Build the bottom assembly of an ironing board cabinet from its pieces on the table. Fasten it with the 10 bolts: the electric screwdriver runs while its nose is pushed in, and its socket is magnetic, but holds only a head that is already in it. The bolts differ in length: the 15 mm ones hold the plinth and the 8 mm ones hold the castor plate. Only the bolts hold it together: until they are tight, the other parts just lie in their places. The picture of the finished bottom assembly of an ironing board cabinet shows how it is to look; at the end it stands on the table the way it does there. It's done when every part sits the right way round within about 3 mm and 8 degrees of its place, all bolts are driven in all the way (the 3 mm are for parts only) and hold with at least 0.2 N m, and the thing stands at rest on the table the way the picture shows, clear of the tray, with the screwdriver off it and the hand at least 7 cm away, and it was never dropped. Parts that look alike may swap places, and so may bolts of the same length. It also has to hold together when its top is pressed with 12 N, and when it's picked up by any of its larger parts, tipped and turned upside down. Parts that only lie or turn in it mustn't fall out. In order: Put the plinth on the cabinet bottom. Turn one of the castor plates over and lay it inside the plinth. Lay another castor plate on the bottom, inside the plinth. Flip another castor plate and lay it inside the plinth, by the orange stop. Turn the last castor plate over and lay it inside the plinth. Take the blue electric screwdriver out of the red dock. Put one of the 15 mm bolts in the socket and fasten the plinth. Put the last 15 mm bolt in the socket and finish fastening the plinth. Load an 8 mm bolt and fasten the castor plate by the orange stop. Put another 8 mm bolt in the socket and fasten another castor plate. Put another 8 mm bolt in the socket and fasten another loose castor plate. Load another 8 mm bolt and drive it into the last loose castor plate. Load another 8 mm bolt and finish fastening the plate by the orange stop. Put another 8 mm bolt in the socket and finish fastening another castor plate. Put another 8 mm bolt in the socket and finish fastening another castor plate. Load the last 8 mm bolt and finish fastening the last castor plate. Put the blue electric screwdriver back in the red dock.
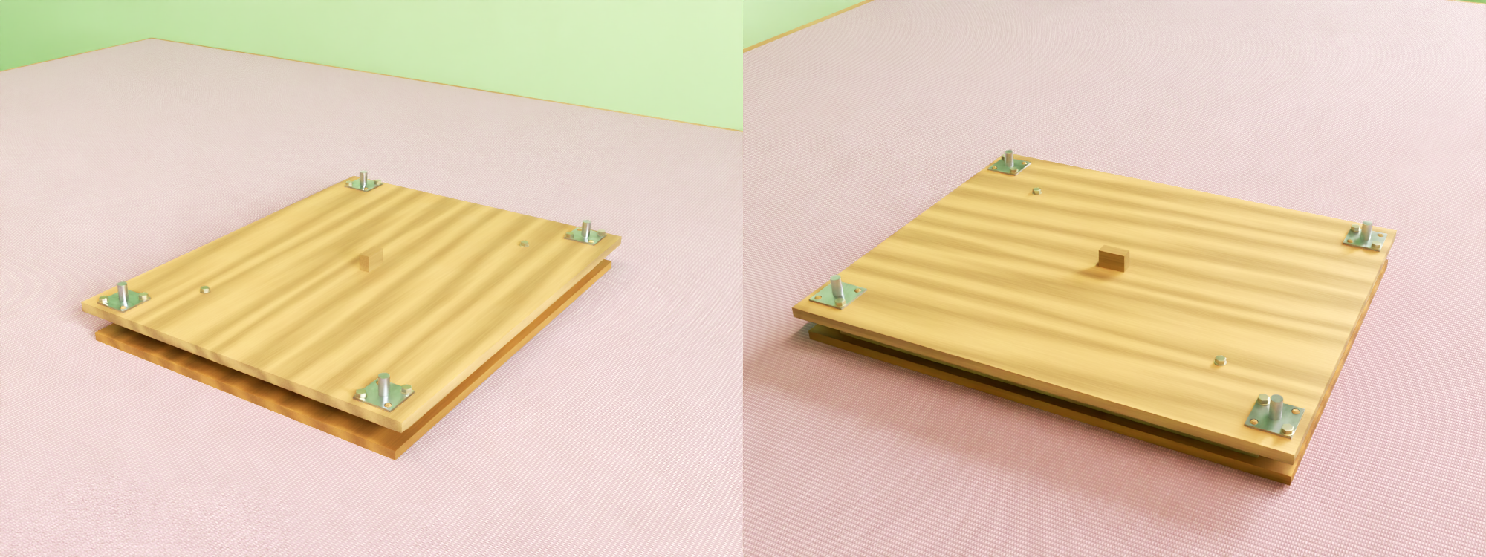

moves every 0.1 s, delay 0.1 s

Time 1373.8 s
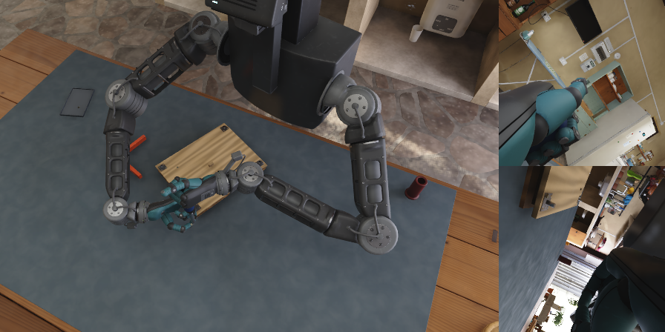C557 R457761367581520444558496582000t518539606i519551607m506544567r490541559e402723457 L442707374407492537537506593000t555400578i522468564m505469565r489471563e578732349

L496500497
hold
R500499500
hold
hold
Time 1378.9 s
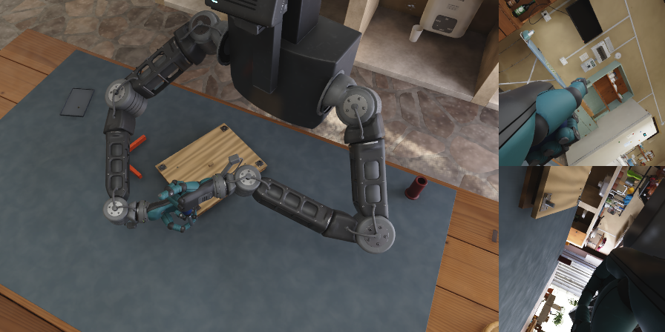C557 R457761367581520444558496582000t518539606i519551608m506544567r490541559e402723457 L441708372407493537536506593000t555400578i522468564m505469565r489471563e577734351

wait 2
L501500500
hold
L500500500
L499500501
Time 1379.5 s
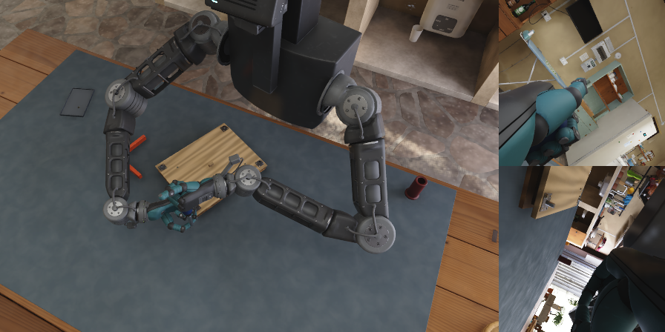C557 R457761367581520444558496582000t518539606i519551608m506544567r490541559e402723457 L441708373407493537536506593000t555400578i522468564m505469565r489471563e577734351

hold
L499500500
hold
Rt499502499 L499500499
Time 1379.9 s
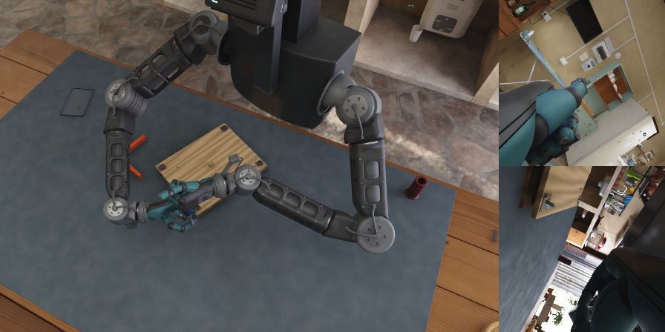C557 R457761367581520444558496582000t518539606i519551608m506544567r490541559e402723457 L441708373407493537536506593000t555400578i522468564m505469565r489471563e577734351

hold
L500499499r500498496
hold
L501500499
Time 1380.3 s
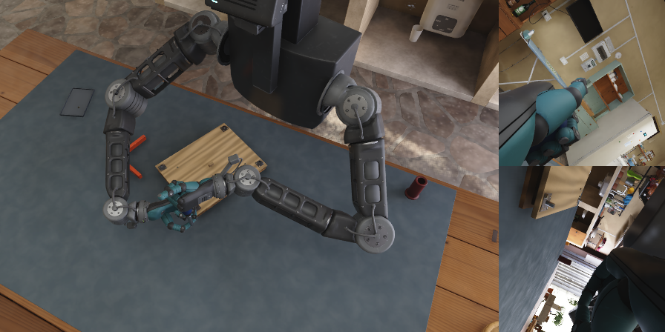C557 R457761367581520444558496582000t518539606i519551608m506544567r490541559e402723457 L441708372407493537536506593000t555400578i522468564m505469565r489471563e577734351

Rt500502499
hold
hold
Ri500497498
L500500501
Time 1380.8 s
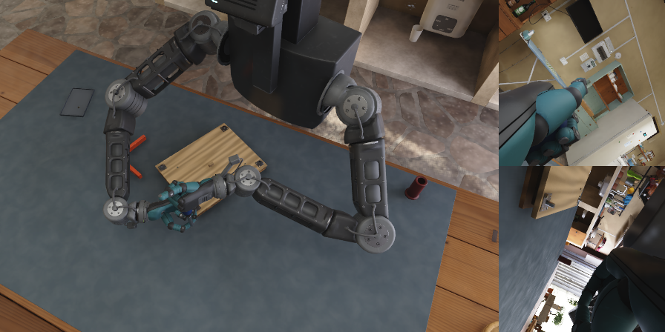C557 R457761367581520444558496582000t518539606i519551608m506544567r490541559e402723457 L441708372407493537536506593000t555400578i522468564m505469565r489471563e577734351

hold
hold
hold
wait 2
Le469616648
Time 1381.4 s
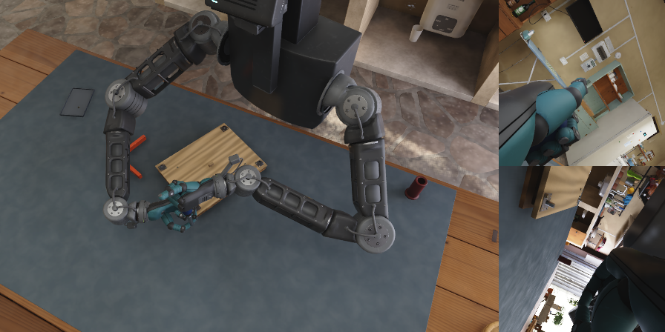C557 R457761367581520444558496582000t518539606i519551608m506544567r490541559e402723457 L441708373407493537537506593000t555400578i522468564m505469565r489471563e577734351

hold
hold
R499501502
L509505484
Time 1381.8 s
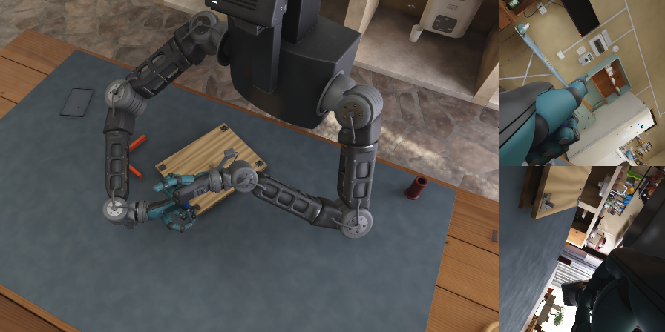C557 R456761367581520444558496582000t518539606i519551608m506544567r490541559e401723457 L439707377409494540540505592000t555400578i522467564m505469565r489471563e570758377

L502499494
L498497499
L498496502
L500495502
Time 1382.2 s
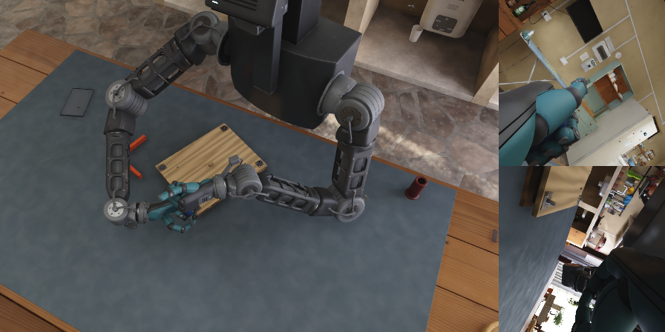C557 R457761367581520444558496582000t518539606i519551608m506544567r490541559e402723456 L441708372407493537537506593000t555400578i522467564m505469565r489471563e570763388

L501494500
L501494499
L502494501
L507496504
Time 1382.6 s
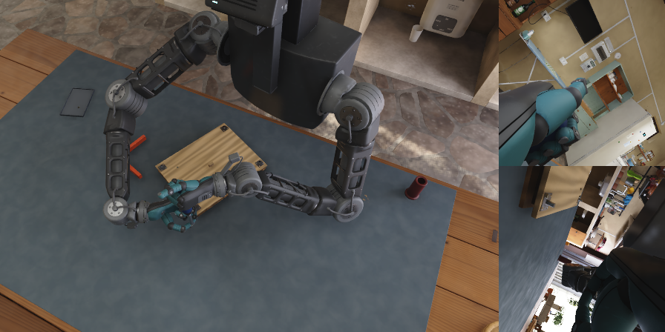C557 R457761367581520444558496582000t518539606i519551608m506544567r490541559e402723457 L441706373407493537537506593000t555400578i522467564m505469565r489471562e569763388

L511498506
L511500506
L508500505
hold
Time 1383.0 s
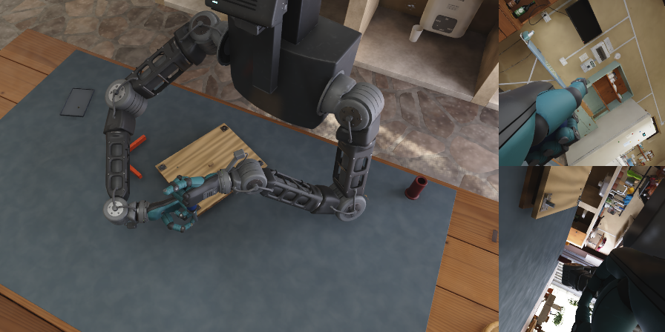C557 R457761367581520444558496582000t518539606i519551608m506544567r490541559e402723457 L445705375407493537536506593000t555400578i522467564m505469565r489471562e571764389

L501500500
hold
hold
hold
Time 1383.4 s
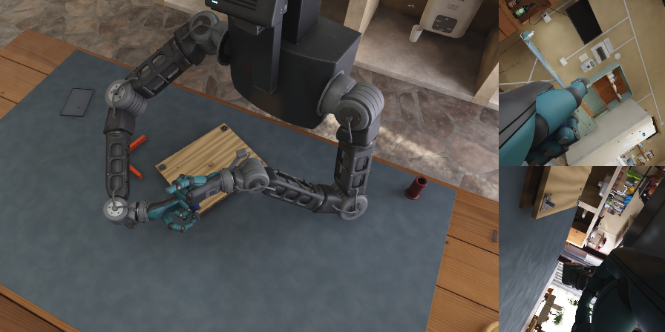C557 R457761367581520444558496582000t518539606i519551608m506544567r490541559e402723457 L446706375407493537536506593000t555400578i522467564m505469565r489471562e572764390

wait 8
Ri501496498
hold
hold
L498502500
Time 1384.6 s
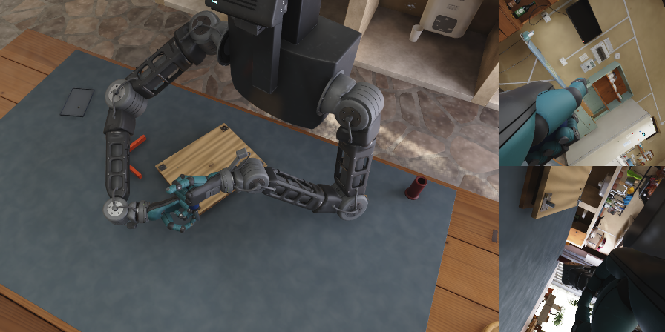C557 R457761367581520444558496582000t518538606i519551608m506544567r490541559e402723457 L446706375407493537537506593000t555400578i522467564m505469565r489471562e573764390

L496505500
L496505500
hold
hold
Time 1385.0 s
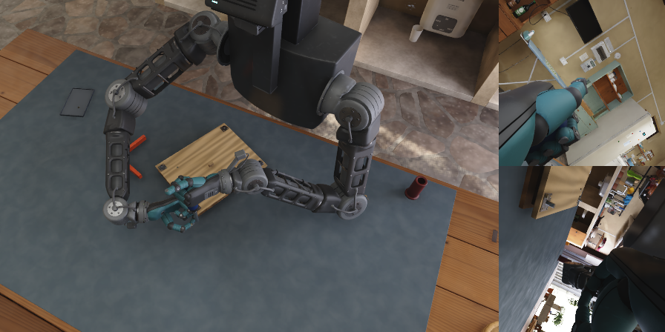C557 R457761367581520444558496582000t518538606i520551608m506544567r490541559e402723457 L444707375407493537537506593000t555400578i522467564m505469565r489471562e572764391

hold
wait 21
Rt500502500
hold
hold
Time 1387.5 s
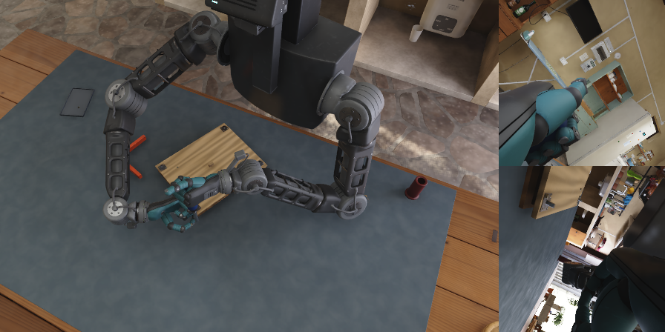C557 R457761367581520444558496582000t518538606i520551608m506544567r490541559e402723457 L444707375407493537537506593000t555400578i522467564m505469565r489471562e572764391

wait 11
L498499499
L494498496
L491498494
L491499493m500497494
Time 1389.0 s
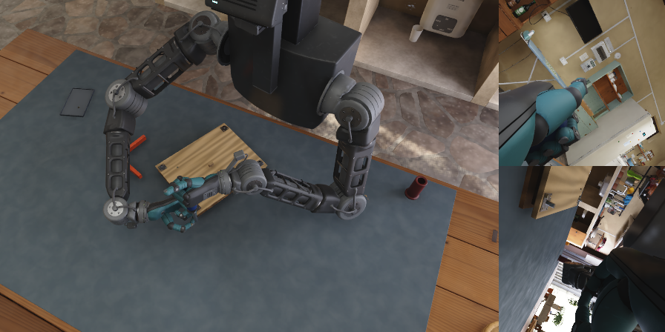C557 R457761367581520444558496582000t518538607i520551608m506544567r490541559e402723457 L443707375407493537537506593000t555400578i522467564m505469565r489471562e571764390

L493501494
L496501497
hold
hold
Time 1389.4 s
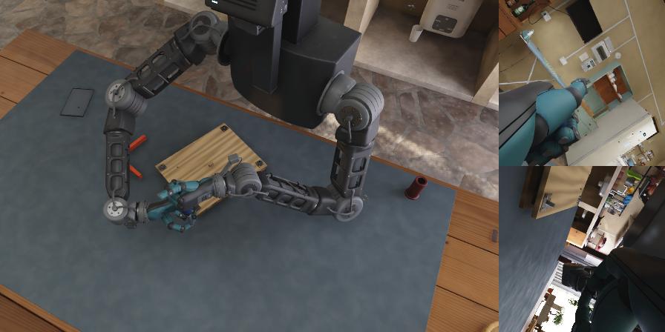C557 R457761367581520444558496582000t518538607i520551608m506544567r490541559e402723457 L440707372407493537537506593000t555400578i522467564m505469564r489471562e569763389

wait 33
L500500500
hold
hold
L500500499
L500501499
hold
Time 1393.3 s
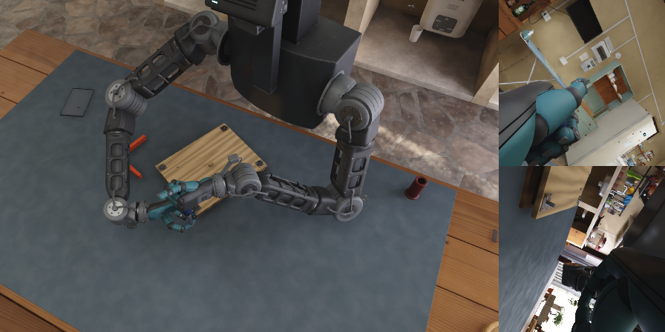C557 R457761367581520444558496582000t518538607i520551608m506544567r490541559e402723457 L440707372407493537537506593000t555400578i522467564m505469564r489471562e569764389

hold
L500500500
hold
L500501500
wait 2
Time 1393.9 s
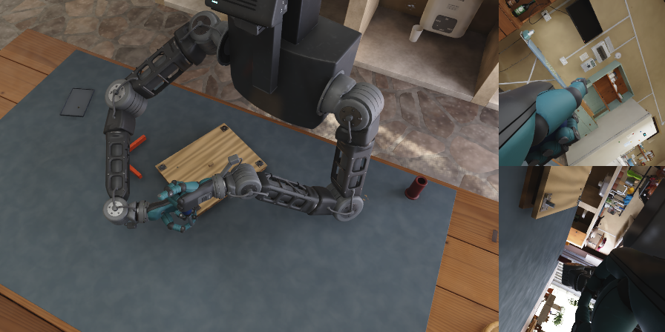C557 R457761367581520444558496582000t518538607i520551608m506544567r490541559e402723457 L441708372407493537537506593000t555400578i522467564m505469564r489471562e569764389

L500500500
hold
hold
L500501500
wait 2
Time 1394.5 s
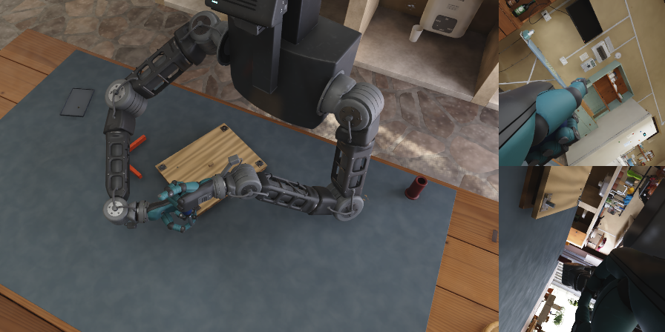C557 R457761367581520444558496582000t518538607i520551608m506544567r490541559e402723457 L441708372407493537537506593000t555400578i522467564m505469564r489471562e569764389

L500500501
hold
hold
L499500500
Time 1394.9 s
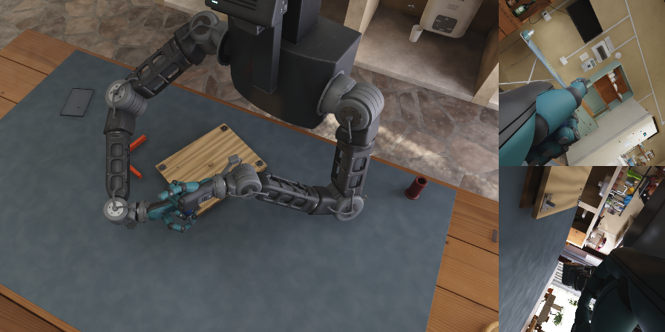C557 R457761367581520444558496582000t518538607i520551608m506544567r490541559e402723457 L441709373407493537537506593000t555400578i522467563m505469564r489471562e569764389

L499500499
hold
hold
L500500499
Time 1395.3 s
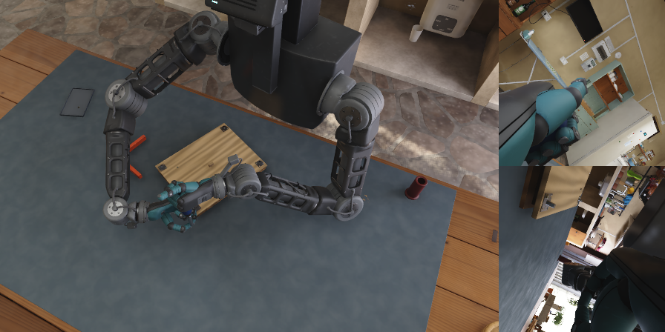C557 R457761367581520444558496582000t518538607i520551608m506544567r490541559e402723457 L440709373407493537537506593000t555400578i522467564m505469564r489471562e569764389

L500499499
hold
hold
L501500500
hold
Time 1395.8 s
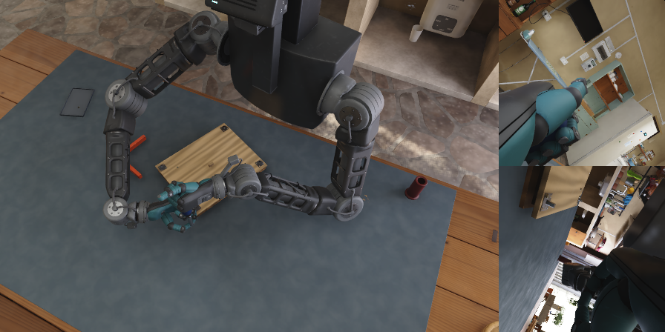C557 R457761367581520444558496582000t518538607i520551608m506544567r490541559e402723457 L440709372407493537537506593000t555400578i522467563m505469564r489471562e569764389

L500500500
hold
hold
hold
hold
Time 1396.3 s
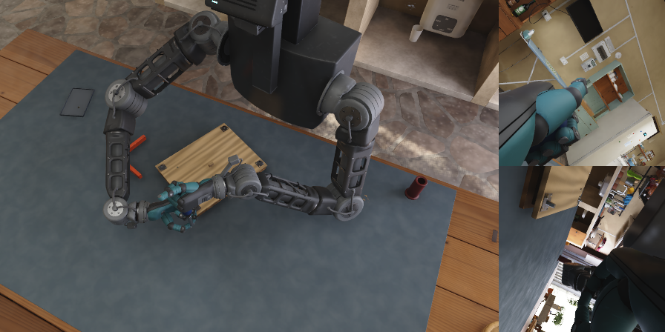C557 R457761367581520444558496582000t518538607i520551608m506544567r490541559e402723457 L441709372407493537537506593000t555400578i522467563m505469564r489471562e569764389

hold
hold
Le466516579
hold
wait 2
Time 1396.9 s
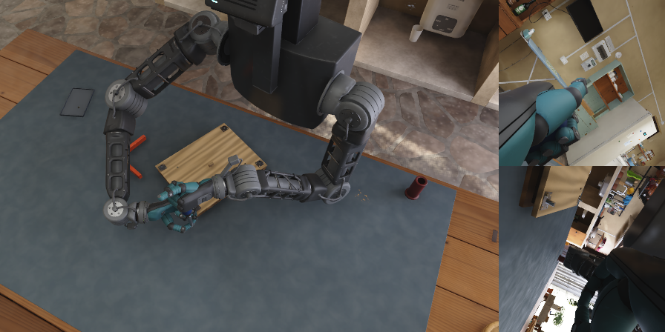C557 R457761367581520444557496582000t518538607i520551608m506544567r490541559e402723456 L440709373407492537537505593000t555400578i522467563m505469564r489471562e562767406

L501498497
hold
hold
hold
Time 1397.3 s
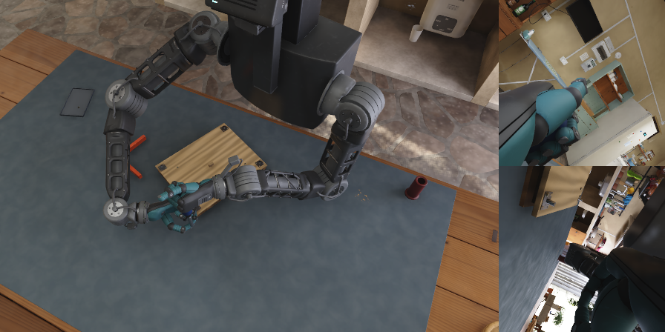C557 R457761367581520444558496582000t518538607i520551608m506544567r490541559e402723456 L441709372407493537537506593000t555400578i522467563m505469564r489471562e561768409

hold
hold
hold
hold
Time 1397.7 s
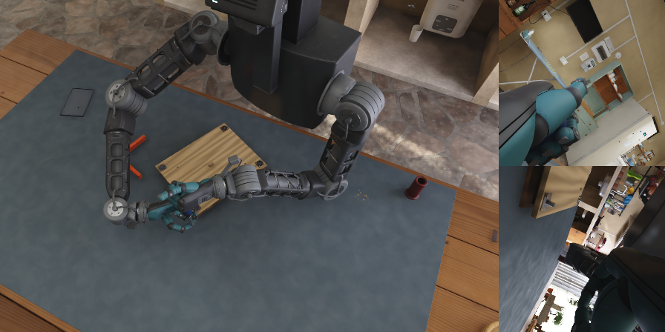C557 R457761367581520444558496582000t518538607i520551608m506544567r490541559e402723457 L441709372407493537537506593000t555400578i522467563m505469564r489471562e561768409

hold
Le508499484
Rt500503498 Le515497467
Le519494459
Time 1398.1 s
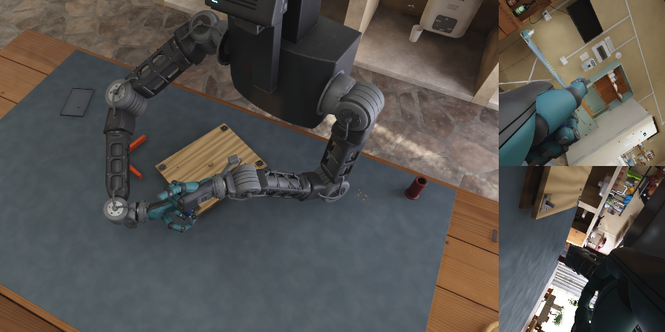C557 R457761367581520444558496582000t518538607i520551608m506544567r490541559e402723457 L440709373407493537537506593000t555400578i522467563m505469564r489471562e562767407

Le517491459
Le516488460
Le515486461
Le514484462
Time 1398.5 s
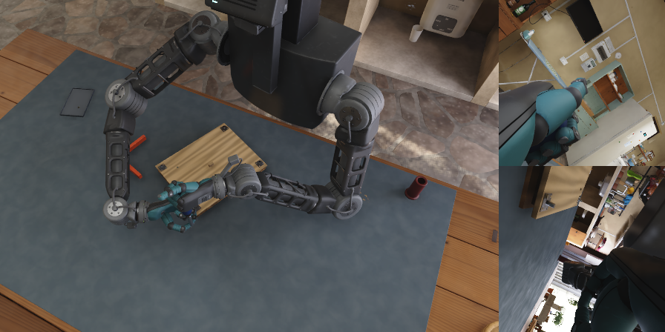C557 R457761367581520444558496582000t518538607i520551608m506544567r490541559e402723457 L440709373407493537536506593000t555400578i522467563m505469564r489471562e569764391

Ri500498498 Le512482462
Le511480462
Le510477463
Le508476465
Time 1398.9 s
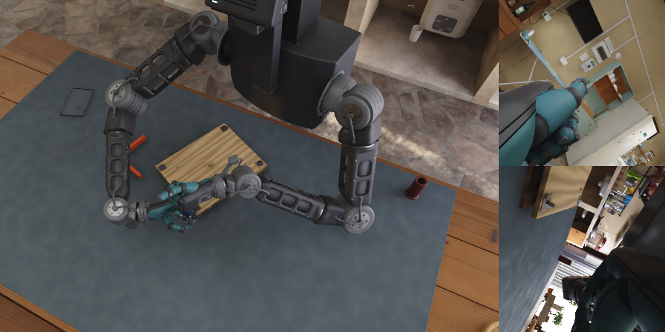C557 R457761367581520444558496582000t518538607i519551607m506544567r490541559e402723457 L441709372407493537536506593000t555400578i522467563m505469564r489471562e574757376

Le505482476
hold
hold
hold
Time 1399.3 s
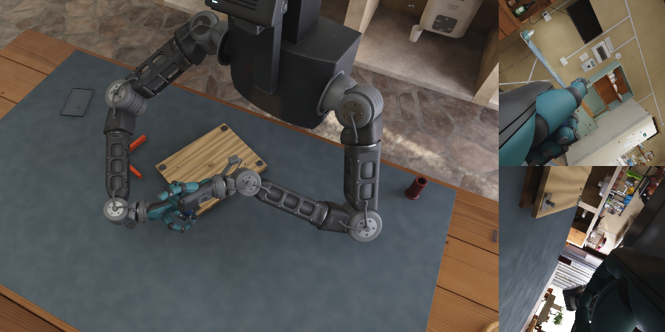C557 R457761367581520444558496582000t518538607i519551607m506544567r490541559e402723457 L441708372407492537536506593000t555400578i522467563m505469564r489471562e576751367

hold
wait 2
L501499500499500499500
L501497499
L501495499
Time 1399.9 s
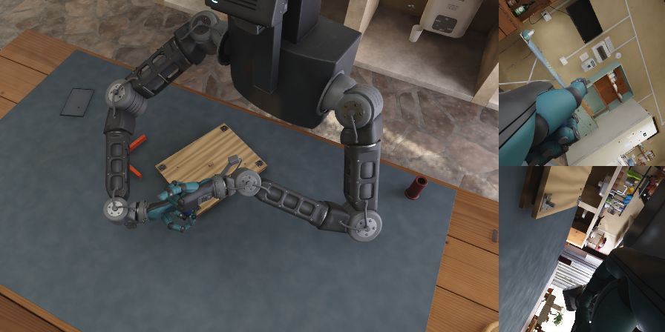C557 R457761367581520444558496582000t518538607i519551607m506544567r490541559e402723457 L441708372407493537536506593000t555400578i522467563m505469564r489471562e576751366

L500494499500500499500
L500494500
L502495501e501495494
L507496504
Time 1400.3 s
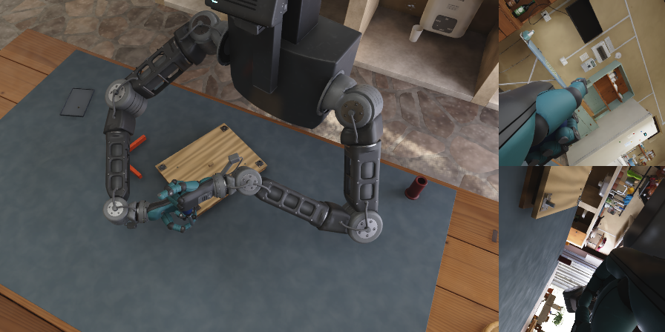C557 R457761367581520444558496582000t518538607i519551607m506544567r490541559e402723457 L441707372407493537536506593000t555400578i522467563m505469564r489471562e575749365

L510498506
L511499506
L509499505
L505499503
